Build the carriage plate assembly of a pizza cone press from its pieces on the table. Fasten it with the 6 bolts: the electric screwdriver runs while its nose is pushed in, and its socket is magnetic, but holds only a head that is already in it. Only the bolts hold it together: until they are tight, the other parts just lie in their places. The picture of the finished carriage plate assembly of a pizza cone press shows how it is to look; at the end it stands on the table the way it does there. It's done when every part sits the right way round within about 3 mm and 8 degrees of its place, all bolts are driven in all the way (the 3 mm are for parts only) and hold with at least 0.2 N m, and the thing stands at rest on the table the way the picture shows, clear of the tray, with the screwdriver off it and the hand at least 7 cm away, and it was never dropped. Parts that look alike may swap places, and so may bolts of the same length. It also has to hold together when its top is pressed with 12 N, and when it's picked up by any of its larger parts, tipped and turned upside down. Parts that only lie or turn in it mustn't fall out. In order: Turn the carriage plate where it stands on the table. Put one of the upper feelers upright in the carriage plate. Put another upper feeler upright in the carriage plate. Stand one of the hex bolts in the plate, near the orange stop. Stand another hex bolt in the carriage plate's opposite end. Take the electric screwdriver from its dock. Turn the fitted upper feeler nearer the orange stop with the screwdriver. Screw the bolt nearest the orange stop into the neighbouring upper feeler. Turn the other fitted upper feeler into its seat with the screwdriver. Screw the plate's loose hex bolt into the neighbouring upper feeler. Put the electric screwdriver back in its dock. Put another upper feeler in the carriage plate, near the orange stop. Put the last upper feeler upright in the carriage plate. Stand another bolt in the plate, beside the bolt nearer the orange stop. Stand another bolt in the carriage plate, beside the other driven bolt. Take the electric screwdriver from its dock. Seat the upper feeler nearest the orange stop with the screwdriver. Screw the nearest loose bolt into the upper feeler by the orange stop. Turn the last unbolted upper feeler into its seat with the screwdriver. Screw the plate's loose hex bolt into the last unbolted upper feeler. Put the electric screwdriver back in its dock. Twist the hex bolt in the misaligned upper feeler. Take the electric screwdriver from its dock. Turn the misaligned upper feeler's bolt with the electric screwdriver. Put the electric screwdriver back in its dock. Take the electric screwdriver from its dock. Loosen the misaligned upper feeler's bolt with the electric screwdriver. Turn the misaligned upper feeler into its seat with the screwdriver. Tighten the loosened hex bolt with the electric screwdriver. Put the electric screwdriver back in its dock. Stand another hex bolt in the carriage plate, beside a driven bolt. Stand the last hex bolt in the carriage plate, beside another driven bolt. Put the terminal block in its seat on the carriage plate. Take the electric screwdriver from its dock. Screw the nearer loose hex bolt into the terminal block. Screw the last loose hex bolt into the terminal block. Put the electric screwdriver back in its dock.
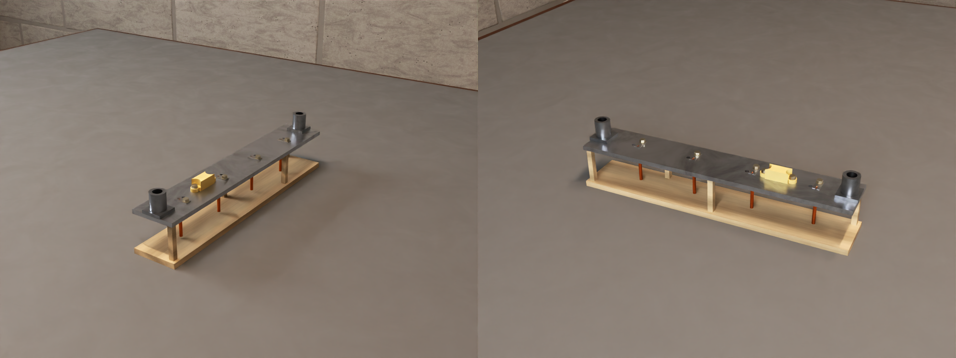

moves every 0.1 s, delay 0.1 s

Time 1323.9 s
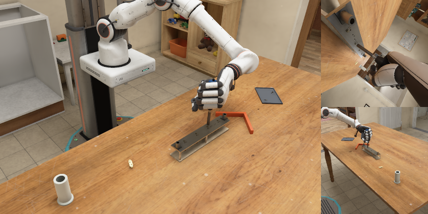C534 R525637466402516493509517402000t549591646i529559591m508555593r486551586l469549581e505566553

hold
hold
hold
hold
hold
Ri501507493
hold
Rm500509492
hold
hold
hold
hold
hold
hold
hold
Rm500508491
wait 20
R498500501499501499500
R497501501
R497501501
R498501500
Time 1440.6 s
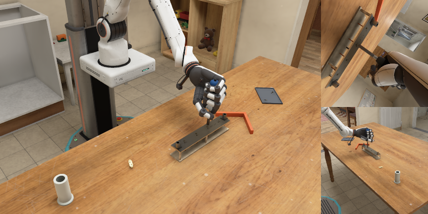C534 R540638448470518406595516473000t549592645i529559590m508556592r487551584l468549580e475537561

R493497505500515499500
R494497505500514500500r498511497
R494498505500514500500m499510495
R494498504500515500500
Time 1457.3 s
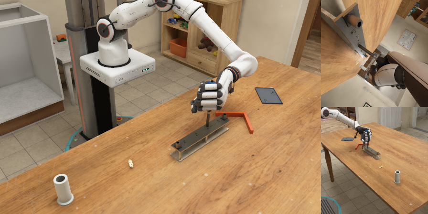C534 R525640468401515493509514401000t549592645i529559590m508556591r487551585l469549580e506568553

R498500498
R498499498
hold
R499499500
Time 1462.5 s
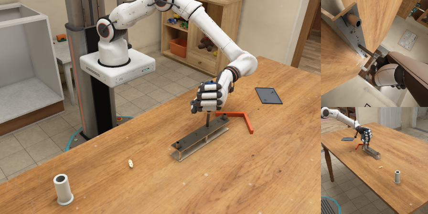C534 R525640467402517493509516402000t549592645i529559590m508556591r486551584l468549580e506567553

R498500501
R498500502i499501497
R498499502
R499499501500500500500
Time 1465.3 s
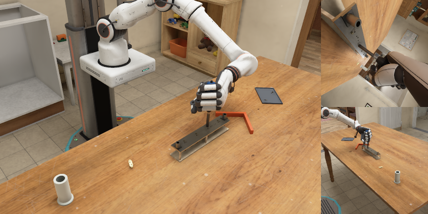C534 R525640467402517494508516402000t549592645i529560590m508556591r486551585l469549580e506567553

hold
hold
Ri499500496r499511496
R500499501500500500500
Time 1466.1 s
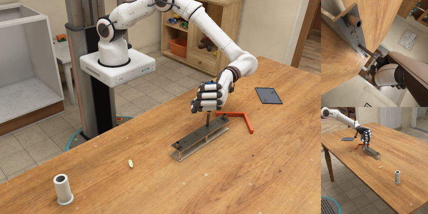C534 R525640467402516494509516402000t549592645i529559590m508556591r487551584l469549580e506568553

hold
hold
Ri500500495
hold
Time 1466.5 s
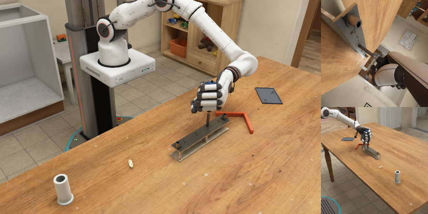C534 R525640467402516494509516402000t549592645i529559590m508556591r486551584l469549580e506568553

R499500500
hold
R498499500l500506491
hold
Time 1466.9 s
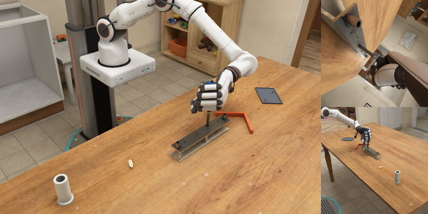C534 R525640467402517494509516402000t549592645i529559590m508556591r486551584l469549580e506568553

Rm499511496
Ri499501496
hold
hold
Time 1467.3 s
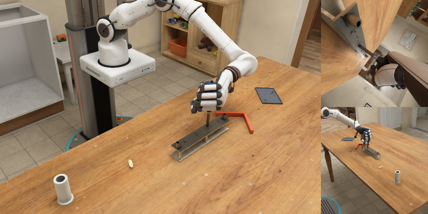C534 R525640467402517494509516402000t549592645i529559590m508556592r486551584l468549580e506567553

hold
R499499500500500499500i500501496
R498499500
R497499500
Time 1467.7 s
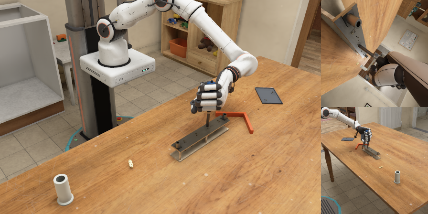C534 R525640467402517494509516402000t549592645i529559590m508556592r486551584l468549580e506567553

hold
hold
Rm500510495l500507491
hold
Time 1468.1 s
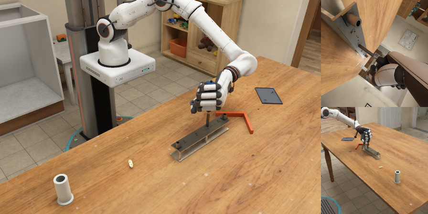C534 R524640467402517494509516402000t549592645i529559590m508556592r486551584l468549580e506567553

hold
hold
hold
R499499501
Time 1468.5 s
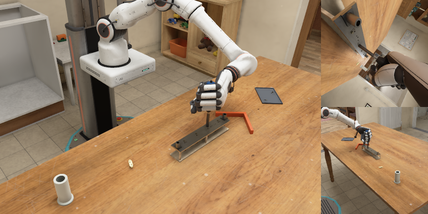C534 R524640467402517494509516402000t549592645i529559590m508556591r486551584l468549580e505567553

R500500501
hold
R499499501501500499500
hold
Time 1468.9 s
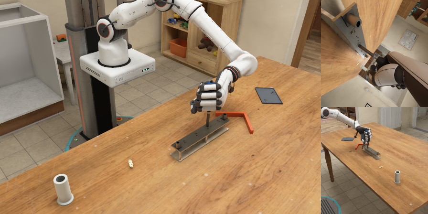C534 R524640467402517494509516402000t549592645i529559590m508556591r486551584l468549580e506567553

Ri500501496m499510495
hold
hold
hold
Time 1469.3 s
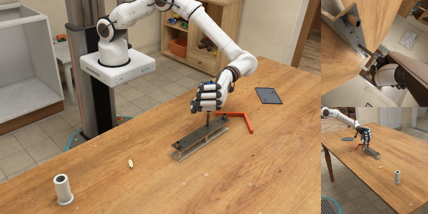C534 R524640467402518495508516402000t549592645i529559590m508556591r486551584l468549580e506567553

hold
hold
Rl501507491
hold
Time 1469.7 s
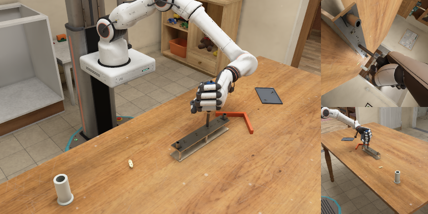C534 R524640467402517495508516402000t549592645i529560590m508556591r486551584l468549580e506567553

hold
hold
Rl500507491
hold
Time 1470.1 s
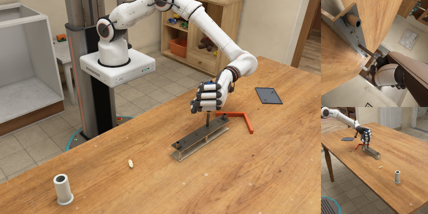C534 R524640467402517495508516402000t549592645i529560590m508556591r486551584l469549580e506567553

hold
hold
hold
hold
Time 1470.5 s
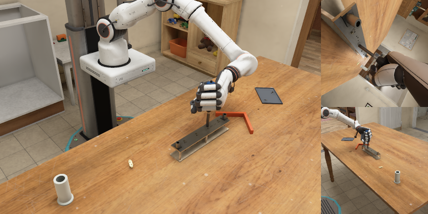C534 R524640467402517495508516402000t549592645i529560590m508556591r486551584l469549580e506567553

hold
hold
hold
hold
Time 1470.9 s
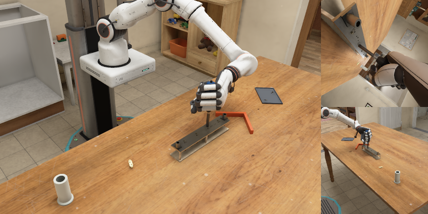C534 R524640467402517495508516402000t549592645i529560590m508556591r486551584l469549580e506567553

hold
hold
hold
Rm500510495
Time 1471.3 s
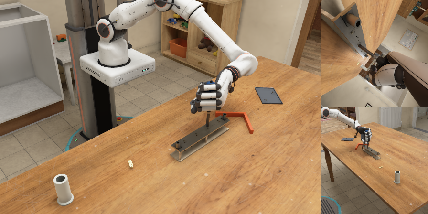C534 R524640467402517495508516402000t549592645i529560590m508556591r486551584l469549580e506567553

hold
hold
Rr498511496
hold
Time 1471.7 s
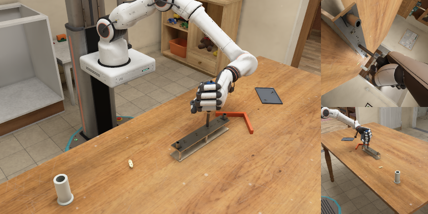C534 R524640467402517495508516402000t549592645i529560590m508556591r486551584l469549580e506567553

hold
hold
hold
hold
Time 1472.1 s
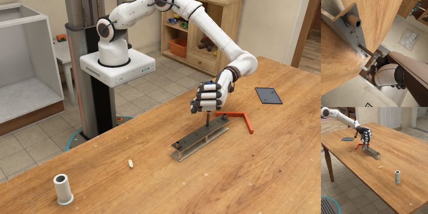C534 R524640467402517495508516402000t549592645i529560590m508556591r486551584l469549580e506567553

Ri499500496
Rr498511497l499506491
hold
R500499500500498500500
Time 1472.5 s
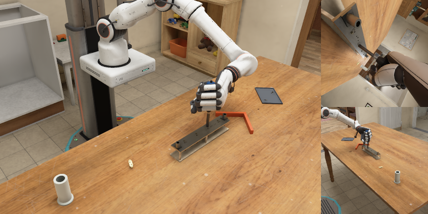C534 R524640467402517495508516402000t549592645i529559590m508556591r486551584l468549580e506567553

R500499498498495501500l500507491
R500499497498493501500
R500499497499492500500i500501496l501507491
R499498497500494500500
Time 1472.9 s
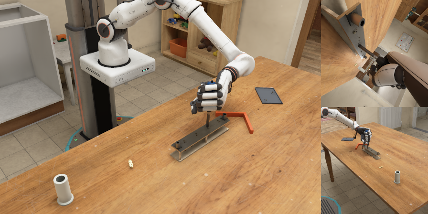C534 R525640466402515487515514402000t549592645i529559590m508556591r486551584l468549580e505566554

hold
R499499500m499511496
hold
hold
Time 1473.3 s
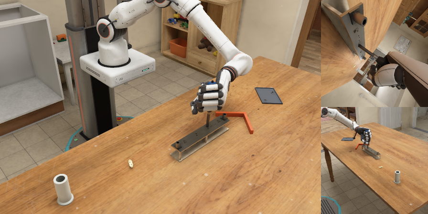C534 R525640465403515483519514403000t549592645i529559590m508556591r486551584l469549580e504564555

hold
hold
hold
hold
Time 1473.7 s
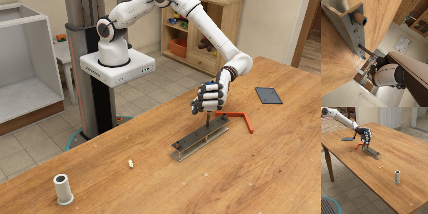C534 R525640465403515483519514403000t549592645i529559590m508556592r486551584l468549580e504564555

Rr499511497
hold
Ri500501497
hold
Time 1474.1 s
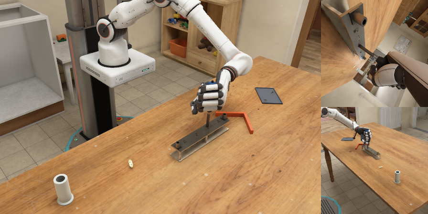C534 R525640465403515483519514403000t549592645i529559590m508556592r486551584l469549580e504564555

hold
R499499500499500499500m500510495
hold
hold
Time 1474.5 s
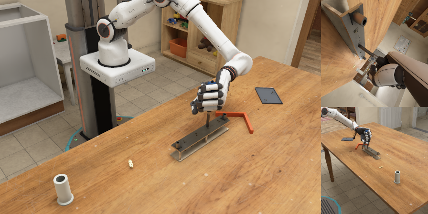C534 R525640465403515483519514403000t549592645i529559590m508556592r486551584l469549580e504564555

hold
hold
hold
hold
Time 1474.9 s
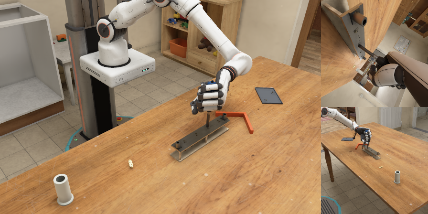C534 R525640465403515483519514403000t549592645i529559590m508556591r486551584l469549580e504564555

hold
Ri500501496
hold
hold
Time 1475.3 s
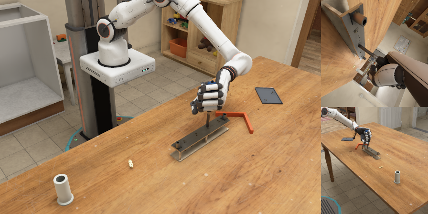C534 R525640465403515483519514403000t549592645i529559590m508556591r486551584l469549580e504564555

hold
Rr498511497
hold
hold
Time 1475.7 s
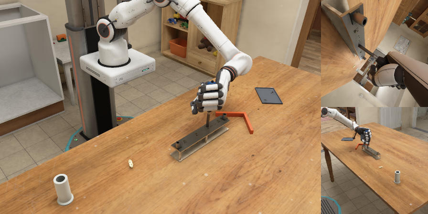C534 R525640465403515483519514403000t549592645i529559590m508556591r486551584l469549580e504564555

hold
Rl500507491
hold
hold
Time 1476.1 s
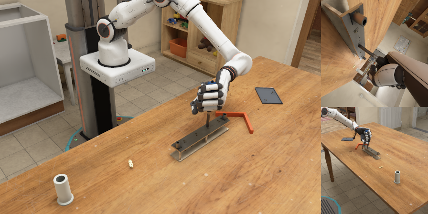C534 R525640465403515483519514403000t549592645i529559590m508556591r486551584l469549580e504564555

hold
Rm499510495
hold
R499499499500499499500
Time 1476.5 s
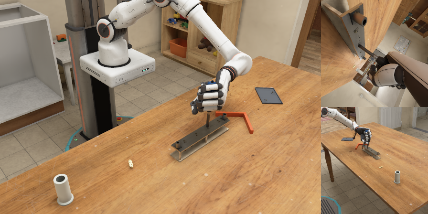C534 R525640465403515483519514403000t549592645i529559590m508556591r486551584l468549580e504564555

R499499496500494499500r498511496
R499499493500490499500
R499499493500488499500
R500499493499488498500
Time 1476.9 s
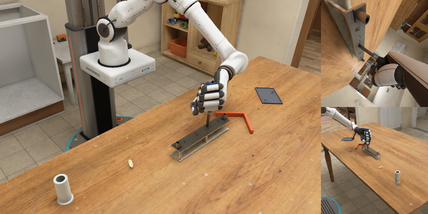C534 R526640463405515472530515406000t549592645i529559590m508556591r486551584l468549580e502560556

R500499493499488498500
R500499493500487499500
R501499493499487499500
R501500494499489499500
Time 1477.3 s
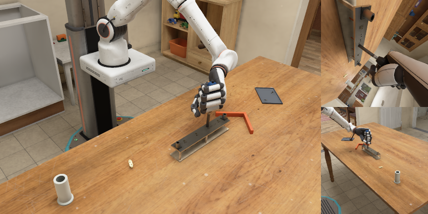C534 R527640459412515454548515413000t549592645i529559590m507556591r486551584l468549580e498554559

hold
hold
R499499500500500499500
Ri499502497r499511497
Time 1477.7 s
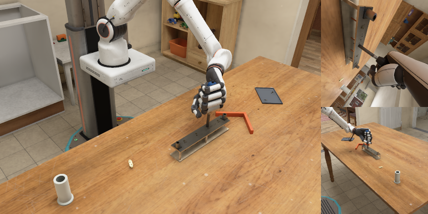C534 R528640457416516448554514417000t549592645i529559590m507556591r486551584l468549580e495551560

hold
hold
R499499500m500510495
R499499501499502499500
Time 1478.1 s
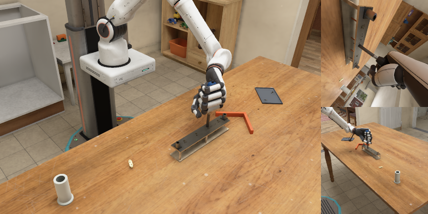C534 R528640457416516447555515417000t549592645i529560590m507556591r486551584l468549580e495551560

R498499503500505499500i500501496
R498499504500509500500
R498499505500510500500
R498500506500510499500
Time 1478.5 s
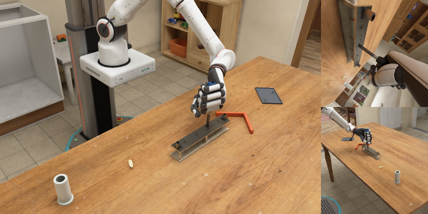C534 R527640459412516455547515413000t549592645i529559590m508556591r486551584l469549580e497553559

R498500506500510499500
R498499506500510500500
R499499506500510500500i500501496
R499499506500510500500
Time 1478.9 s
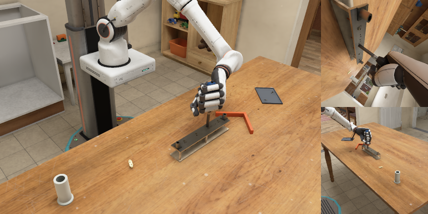C534 R526640462407516468535515407000t549592645i529560590m508556591r486551584l469549580e500557557

R499499506500509500500
R499499506500509500500
R499499506500510500500
R499499505500510500500
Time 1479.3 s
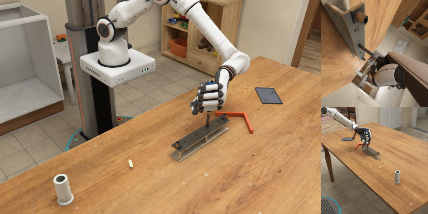C534 R525640465403516481521514403000t549592645i529560590m508556591r486551584l469549580e503562556

R500499505500509500500
R500499505500509500500
R500499504500510499500
R500500504500509499500
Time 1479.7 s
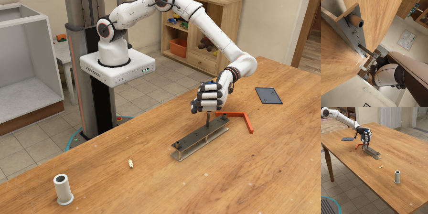C534 R525640468401516494508514401000t549592645i529560590m508556591r486551584l469549580e506568553

Rr498511496
hold
R500500500500501500500
hold
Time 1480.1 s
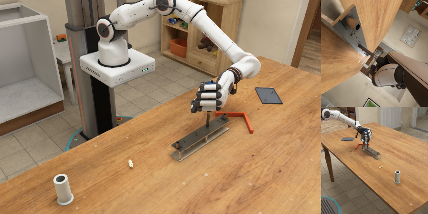C534 R525640469401516500502515401000t549592645i529560590m508556591r486551584l468549580e507571552

R499500500
hold
hold
hold
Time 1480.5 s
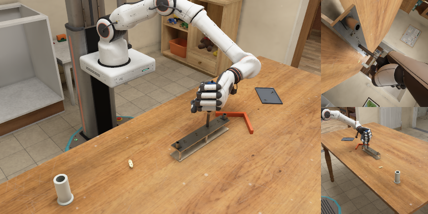C534 R525640469401516500502515401000t549592645i529560590m508556591r486551584l468549580e508571552

hold
hold
hold
hold
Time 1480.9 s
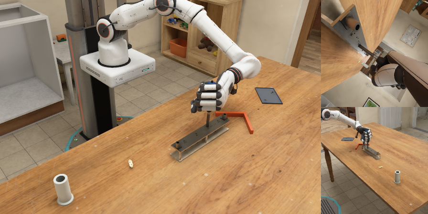C534 R525640469401516500502515401000t549592645i529560590m508556591r486551584l468549580e508571552

hold
hold
Rm499511496
hold
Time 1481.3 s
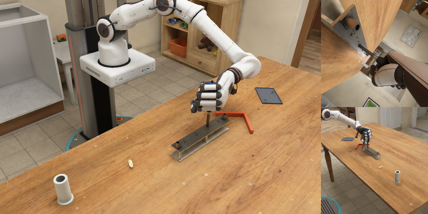C534 R525640469401516500502515401000t549592645i529560590m508556591r486551584l468549580e508571552

hold
hold
hold
Ri501501496
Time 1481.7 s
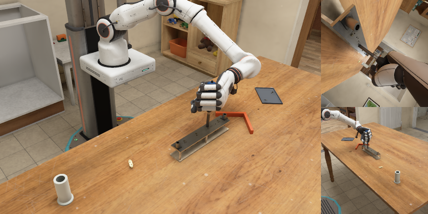C534 R525640469401516500502515401000t549592645i529560590m507556592r486551584l468549580e508571552

Rm500510495
Ri500501496
hold
hold
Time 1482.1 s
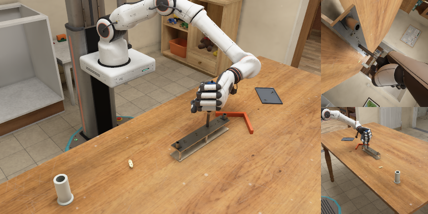C534 R525640469401516500502515401000t549592645i530559590m508556592r486551584l469549580e508571552

hold
hold
hold
hold
